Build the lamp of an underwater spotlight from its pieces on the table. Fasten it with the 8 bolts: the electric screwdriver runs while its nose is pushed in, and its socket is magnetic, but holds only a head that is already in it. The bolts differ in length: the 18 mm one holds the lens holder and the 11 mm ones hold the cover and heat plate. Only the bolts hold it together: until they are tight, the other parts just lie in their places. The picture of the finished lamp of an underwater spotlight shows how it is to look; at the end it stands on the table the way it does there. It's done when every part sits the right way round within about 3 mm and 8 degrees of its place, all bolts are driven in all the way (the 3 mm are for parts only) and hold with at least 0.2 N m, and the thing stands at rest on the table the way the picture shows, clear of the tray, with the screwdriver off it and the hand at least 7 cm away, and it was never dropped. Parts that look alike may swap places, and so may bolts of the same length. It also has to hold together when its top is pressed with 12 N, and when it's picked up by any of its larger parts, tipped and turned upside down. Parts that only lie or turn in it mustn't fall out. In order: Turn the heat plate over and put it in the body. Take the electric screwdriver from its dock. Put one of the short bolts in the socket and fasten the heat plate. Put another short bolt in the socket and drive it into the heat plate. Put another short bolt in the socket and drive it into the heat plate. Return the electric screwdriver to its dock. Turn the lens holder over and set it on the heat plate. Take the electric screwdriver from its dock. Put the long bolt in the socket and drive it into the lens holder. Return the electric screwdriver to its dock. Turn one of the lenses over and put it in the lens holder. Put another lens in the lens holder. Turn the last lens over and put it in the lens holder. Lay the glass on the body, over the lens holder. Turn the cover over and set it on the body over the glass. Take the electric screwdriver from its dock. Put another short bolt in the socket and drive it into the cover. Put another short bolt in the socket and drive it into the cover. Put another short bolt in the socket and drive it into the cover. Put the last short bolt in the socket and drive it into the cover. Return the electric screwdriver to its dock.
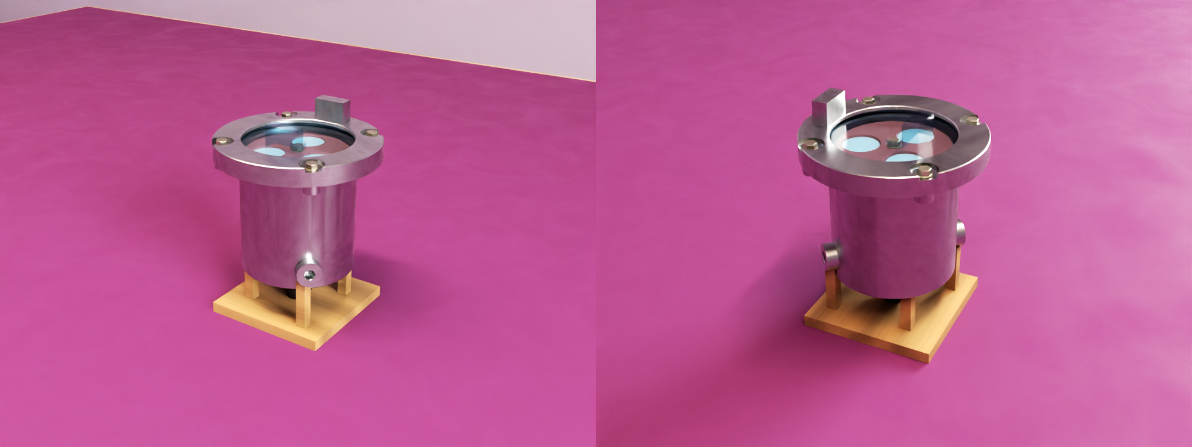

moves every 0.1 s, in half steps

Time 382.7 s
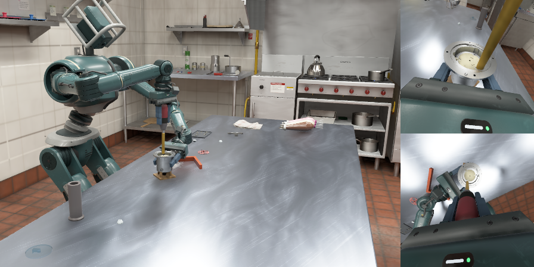C513 R462584639500600503437502422036e402544594 L461623630462530413408500540063e461585747

R500500500
hold
R500500500
R498500499
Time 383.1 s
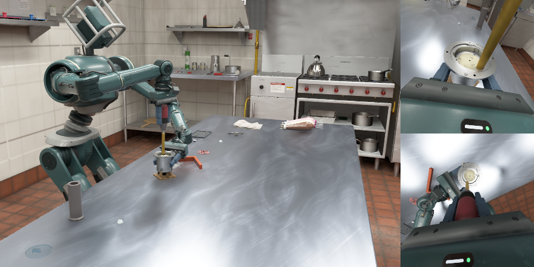C513 R462584639499600503437502422036e402544594 L461623630462530413408500540063e461585747

R498502499
R500504500
R500506500
R500508500
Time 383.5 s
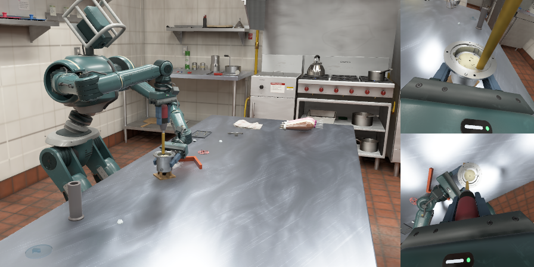C513 R462584639500600503437502422036e402544594 L461623630462530413408500540063e461585747

R500498500
hold
hold
hold
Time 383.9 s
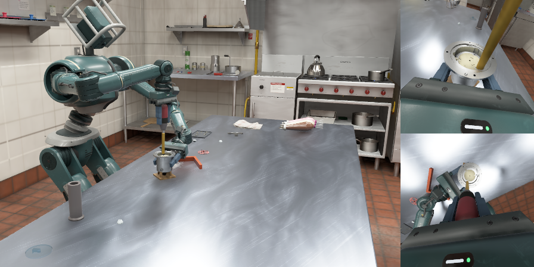C513 R462584639499600503437502422036e402544594 L461623630462530413408500540063e461585747

hold
hold
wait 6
R500504500
R500508500
